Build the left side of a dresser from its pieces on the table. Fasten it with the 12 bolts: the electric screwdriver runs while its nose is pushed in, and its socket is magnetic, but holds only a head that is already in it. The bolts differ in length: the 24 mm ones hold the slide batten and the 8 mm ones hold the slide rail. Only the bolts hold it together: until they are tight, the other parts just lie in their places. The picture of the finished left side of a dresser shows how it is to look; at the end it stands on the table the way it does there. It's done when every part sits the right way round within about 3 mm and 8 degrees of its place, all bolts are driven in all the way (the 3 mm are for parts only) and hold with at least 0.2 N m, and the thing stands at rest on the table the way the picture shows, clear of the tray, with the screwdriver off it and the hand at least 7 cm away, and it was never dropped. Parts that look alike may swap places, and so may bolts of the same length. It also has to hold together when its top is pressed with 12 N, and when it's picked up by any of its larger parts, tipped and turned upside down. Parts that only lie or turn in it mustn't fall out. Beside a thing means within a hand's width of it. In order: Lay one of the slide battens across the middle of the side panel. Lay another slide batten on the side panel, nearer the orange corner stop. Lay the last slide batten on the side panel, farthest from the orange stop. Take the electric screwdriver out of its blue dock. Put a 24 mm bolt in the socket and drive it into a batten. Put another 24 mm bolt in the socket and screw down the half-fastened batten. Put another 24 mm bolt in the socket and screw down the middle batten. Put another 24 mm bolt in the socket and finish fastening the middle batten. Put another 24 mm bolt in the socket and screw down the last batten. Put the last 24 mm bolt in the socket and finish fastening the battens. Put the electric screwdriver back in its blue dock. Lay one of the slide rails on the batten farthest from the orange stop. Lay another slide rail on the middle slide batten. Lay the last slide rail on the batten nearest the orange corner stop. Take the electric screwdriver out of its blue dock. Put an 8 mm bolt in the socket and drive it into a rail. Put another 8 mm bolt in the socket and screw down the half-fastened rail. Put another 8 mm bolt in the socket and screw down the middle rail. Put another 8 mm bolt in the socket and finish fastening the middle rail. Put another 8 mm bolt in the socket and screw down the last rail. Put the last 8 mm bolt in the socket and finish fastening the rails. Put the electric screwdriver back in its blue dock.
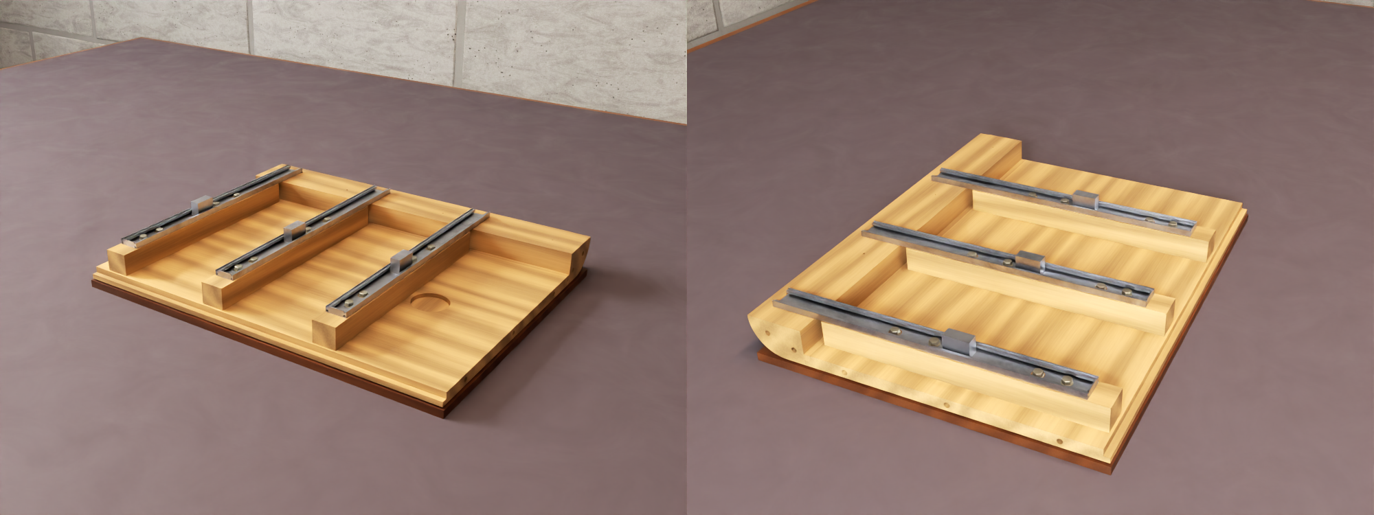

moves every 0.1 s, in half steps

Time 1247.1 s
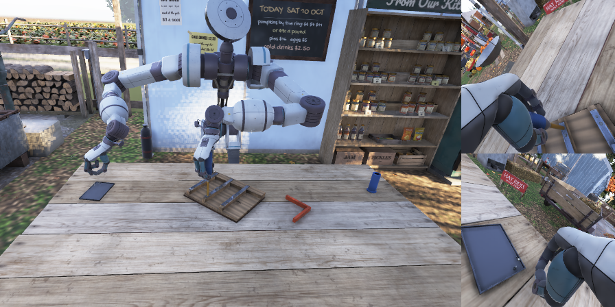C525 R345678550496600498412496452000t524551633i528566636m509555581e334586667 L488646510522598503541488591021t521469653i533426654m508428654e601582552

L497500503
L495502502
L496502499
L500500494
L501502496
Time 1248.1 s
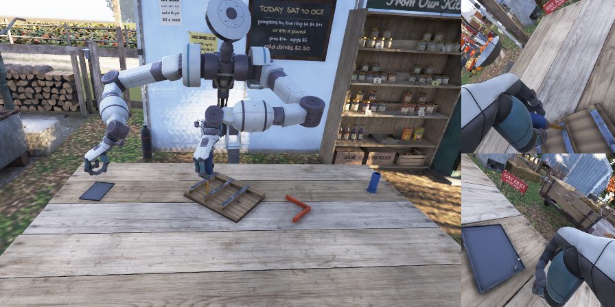C525 R345678550496600498412496452000t524551633i528566636m509555581e334586667 L488646510522598503541488591021t520469653i533426654m508428654e601583552

hold
hold
hold
Lt503474493
hold
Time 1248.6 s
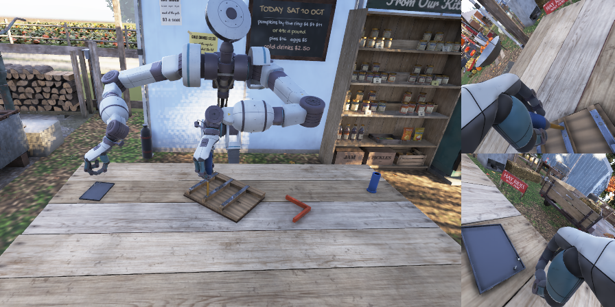C525 R345678550496600498412496452000t524551633i528566636m509555581e334586667 L488646510522598503541488591021t520469653i533426654m508428654e601583552

hold
L500504500
hold
L500506500
hold
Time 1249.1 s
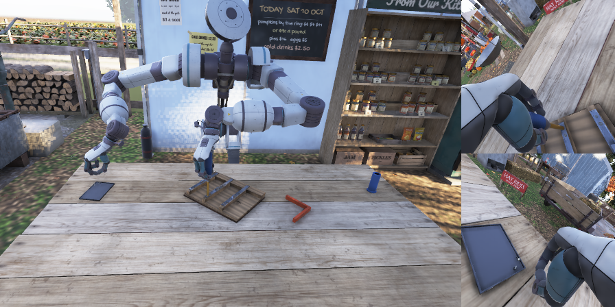C525 R345678550496600498412496452000t524551633i528566636m509555581e334586667 L488646510522598503541488591021t520469653i533426654m508428654e601583552

hold
hold
hold
L502504501
hold
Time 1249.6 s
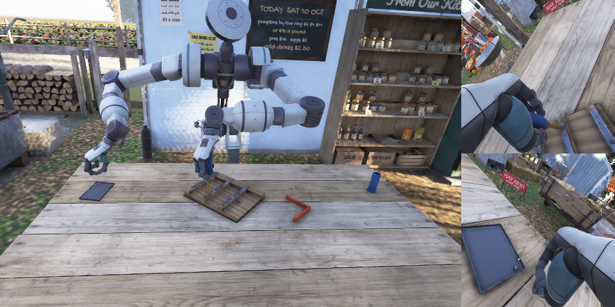C525 R345678550496600498412496452000t524551633i528566636m509555581e334586667 L488646510522598503541488591021t520469653i533426654m508428654e601583552

hold
L500506500
hold
hold
L500506500
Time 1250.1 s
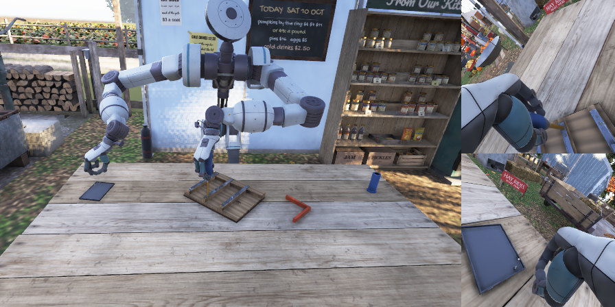C525 R345678550496600498412496452000t524551633i528566636m509555581e334586667 L488647510522598503541488591021t520469653i533426654m508428654e601583552

hold
hold
L498506499t503473492
hold
L500508500
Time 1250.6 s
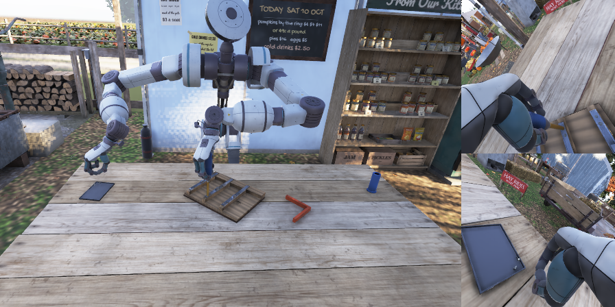C525 R346677550496600498412496452000t524551633i528566636m509555581e334586667 L488647510522598503541488591021t520469653i533426654m508428654e601583552

hold
hold
hold
hold
L500508500
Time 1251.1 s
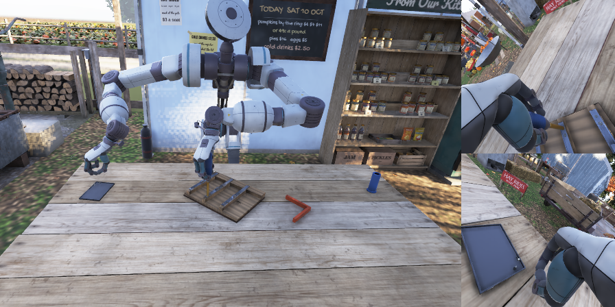C525 R345677550496600498412496452000t524551633i528566636m509555581e334586667 L488647510522598503541488591021t520469653i533426654m508428654e601583552

hold
hold
hold
L502506501t504473493
hold
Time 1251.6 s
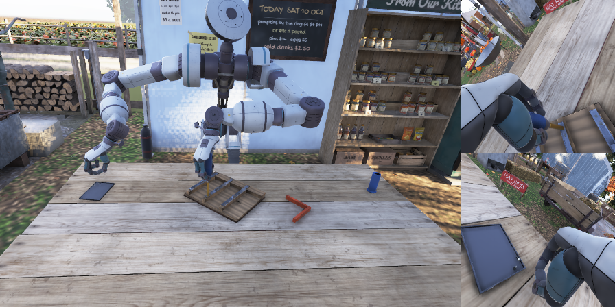C525 R345678550496600498412496452000t524551633i528566636m509555581e334586667 L488647510522598503541488591021t521469653i533426654m508428654e601584552

L499506502t504473492
Lm500510496
hold
L500508500
hold
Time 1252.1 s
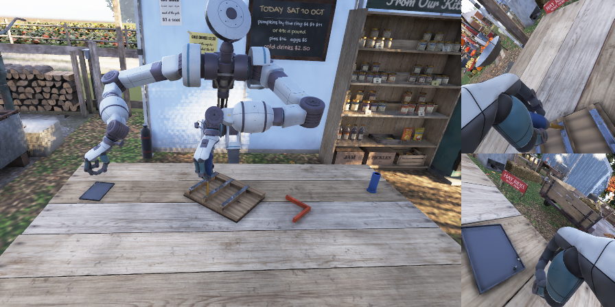C525 R346677550496600498412496452000t524551633i528566636m509555581e334586667 L488647510522598503541488591021t521469653i533426654m509428654e601584552

hold
hold
Lt496474492i498515494m500508496
Lt493474492i498516494m500507496
Li498515495
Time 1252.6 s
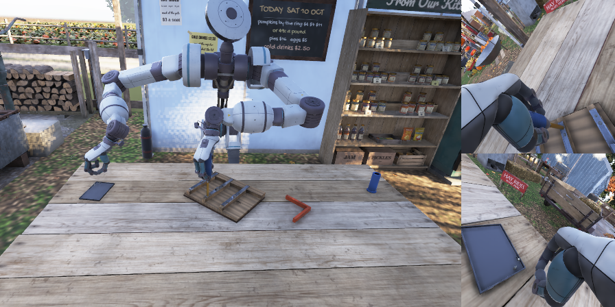C525 R345677550496600498412496452000t524551633i528566636m509555581e334586667 L488647510522598503540488591021t523469653i534425654m509428654e601584552

hold
Lm499510496
Lt501474493
hold
hold
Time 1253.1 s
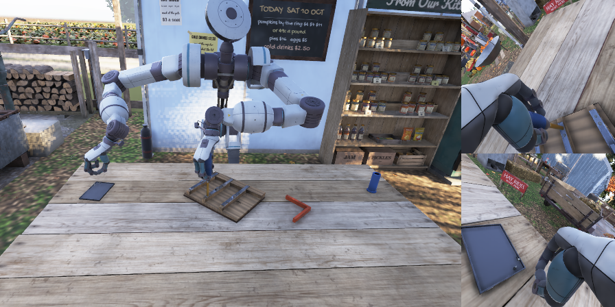C525 R345677550496600498412496452000t524551633i528566636m509555581e334586667 L488647510522598503541488591021t521469653i534426654m509428654e601584552

Li497513495
hold
hold
L501502498500494500500
L501500498500490500500e493496497
